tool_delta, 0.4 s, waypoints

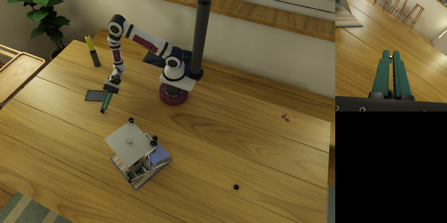R -335 955 668, -25 24 -94, -90 -41 14, 6. Camera 1054, 0 83 56, 100 1 0

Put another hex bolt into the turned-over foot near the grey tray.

R472515492479496537494
